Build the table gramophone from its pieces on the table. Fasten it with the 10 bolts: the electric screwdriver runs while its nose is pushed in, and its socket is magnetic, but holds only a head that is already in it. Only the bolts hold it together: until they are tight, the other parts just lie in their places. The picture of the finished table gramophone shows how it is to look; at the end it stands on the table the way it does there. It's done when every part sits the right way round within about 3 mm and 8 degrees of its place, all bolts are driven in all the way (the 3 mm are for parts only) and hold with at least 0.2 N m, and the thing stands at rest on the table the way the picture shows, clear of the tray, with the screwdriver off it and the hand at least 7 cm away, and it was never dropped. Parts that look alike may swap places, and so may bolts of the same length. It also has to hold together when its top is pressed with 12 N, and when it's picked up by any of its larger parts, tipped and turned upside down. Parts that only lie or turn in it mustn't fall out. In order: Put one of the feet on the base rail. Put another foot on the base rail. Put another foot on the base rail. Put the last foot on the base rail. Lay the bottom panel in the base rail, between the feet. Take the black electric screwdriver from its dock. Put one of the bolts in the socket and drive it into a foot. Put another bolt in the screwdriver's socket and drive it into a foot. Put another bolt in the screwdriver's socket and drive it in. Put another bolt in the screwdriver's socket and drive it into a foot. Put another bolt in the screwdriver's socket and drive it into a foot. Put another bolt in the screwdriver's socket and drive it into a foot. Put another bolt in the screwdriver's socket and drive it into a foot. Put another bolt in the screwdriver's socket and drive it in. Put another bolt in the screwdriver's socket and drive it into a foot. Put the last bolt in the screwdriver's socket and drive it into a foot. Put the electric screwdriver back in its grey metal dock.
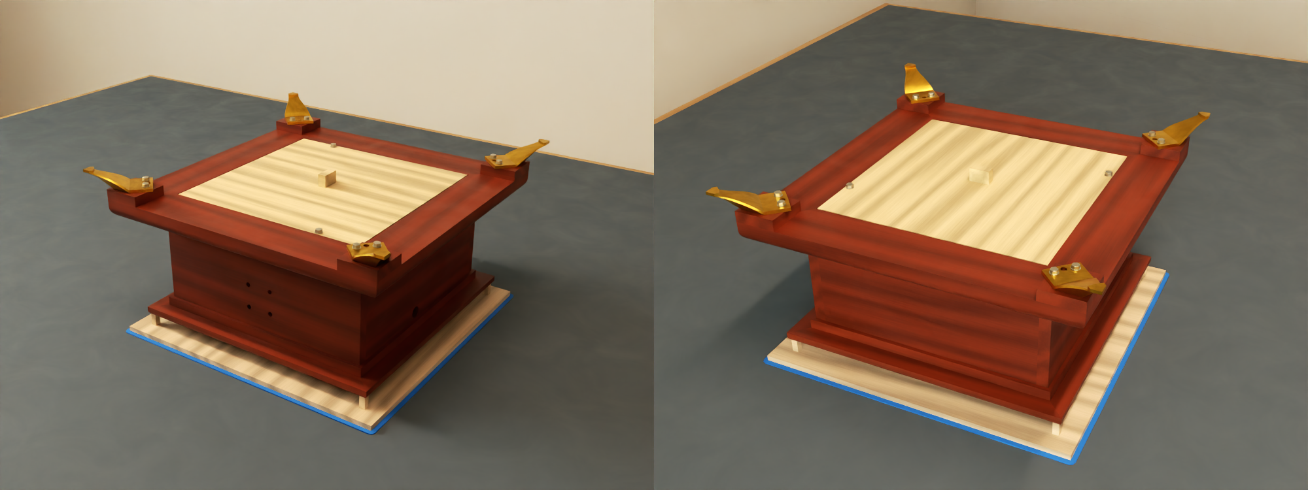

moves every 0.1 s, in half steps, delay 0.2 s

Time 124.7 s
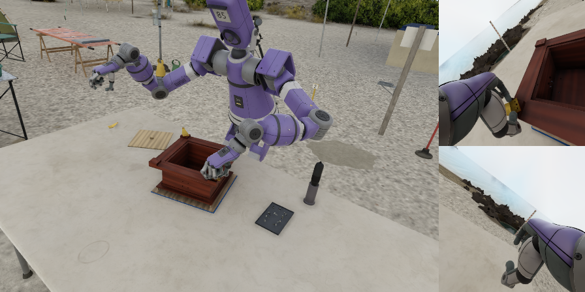C530 R383613552477594475436466431024t517520606i517574607m506543574r490540566e433630625 L512656462496600498591504540014t517473607i518434608m506455563r490457556e606611499

hold
hold
L499504502
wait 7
Le493526508
hold
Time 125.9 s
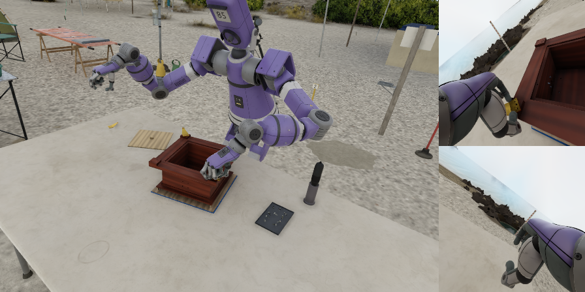C530 R384613552477594475436466431024t517520606i517574607m506543574r490540566e433630625 L512656462496600498591505541014t517473607i518434608m506455563r490457556e606611499

L500504500
hold
hold
hold
hold
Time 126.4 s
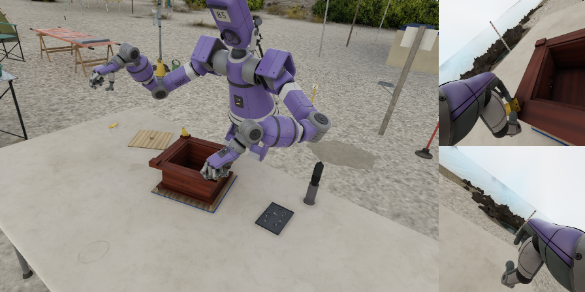C530 R383613552477594475436466431024t517520606i517574607m506543574r490540566e433630625 L512656462496600498591505540014t517473607i518434608m506455563r490457556e605614500

L498502499
L496502500
L496502500
L496502500
hold
L498502499
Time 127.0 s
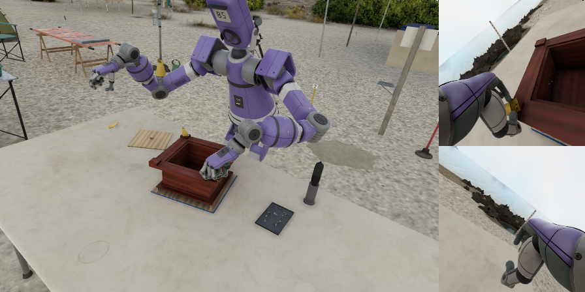C530 R383613552477594475436466431024t517520606i517574607m506543574r490540566e433630625 L511656462496600498591504540014t517473607i518434608m506455563r490457556e604615500

hold
L500502500
hold
hold
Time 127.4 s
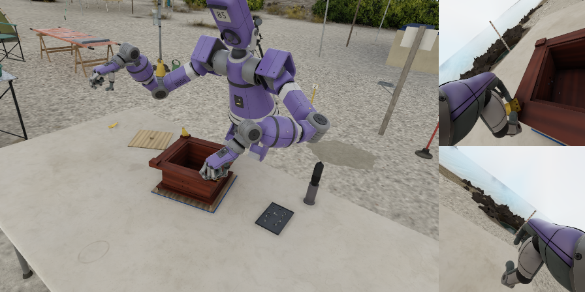C530 R384613552477594475436466431024t517520606i517574607m506543574r490540566e433630625 L511656462496600498591504541014t518474607i518434608m506455563r490457556e604615500

hold
hold
Li501508497e494518506
hold
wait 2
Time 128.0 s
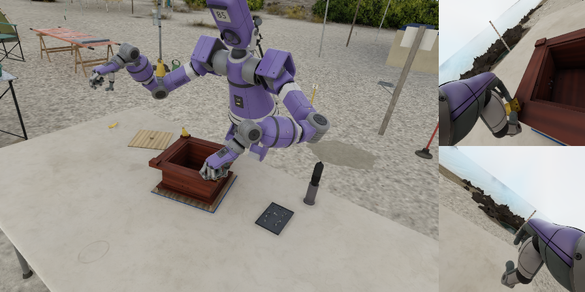C530 R384613552477594475436466431024t517520606i517574607m506543574r490540566e433630625 L511656462496600498591504540014t518473607i518434608m506455563r490457556e604616500

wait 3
L499502497
L500502496
hold
L501502494
hold
L500504496500498500500t498495497
hold
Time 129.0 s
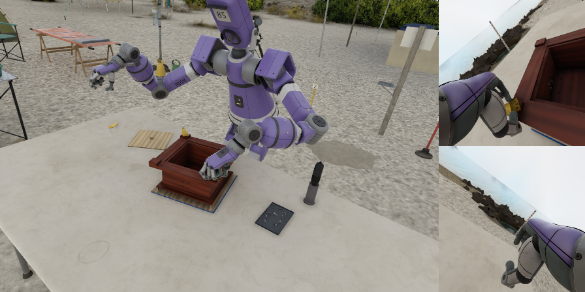C530 R384613552477594475436466431024t517520606i517574607m506543574r490540566e433630625 L511656462496600498591504540014t518473607i518434608m506455563r490457556e604617501

hold
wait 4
Le495516504
hold
hold
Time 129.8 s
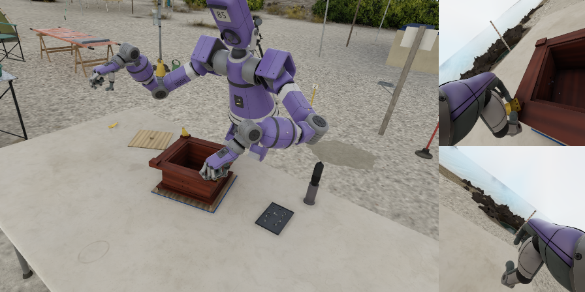C530 R384613552477594475436466431024t517520606i517574607m506543574r490540566e433630625 L511656462496600498591505541014t518473606i518434608m506455563r490457556e604617501

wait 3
Lt498496498i501506497
Lt499499499i500502499
Lt500501500i500499500
Lt500502500i500498500
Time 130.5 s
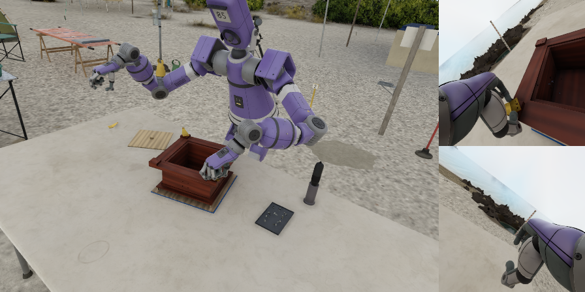C530 R384613552477594475436466431024t517520606i517574607m506543574r490540566e433630625 L511656462496600498591505541014t518473606i518434608m506455563r490457556e603619501

L501502498t500503500i500497500
Lt499503500i500497500
Lt498506501i499495500m500501502r500501502
Lm500501506r500501505
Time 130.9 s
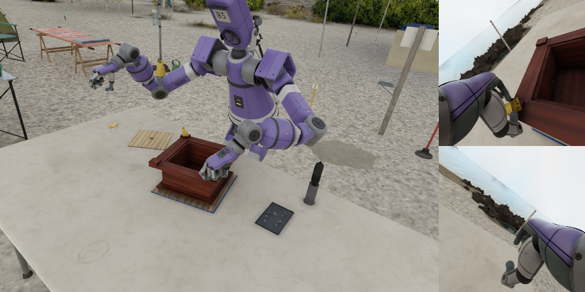C530 R383613551477594475436466431024t517520606i517574607m506543574r490540566e432630625 L511657461496600498591504541017t519475606i517432608m506455563r490457556e603619501

Lt498505501r500503506
Lm500500506r500502506
Lm500500506r500501505
hold
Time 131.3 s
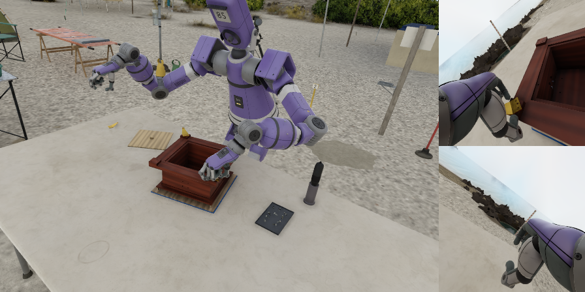C530 R383613552477594475436466431024t517520606i517574607m506543574r490540566e433630625 L512657461496600498591504541023t517480606i517428608m506456568r490459560e603619501

L500498500t499502500i500499499m500500503r500500502
L501486498
L504472498t500501500i500499500
L513462494t501498500
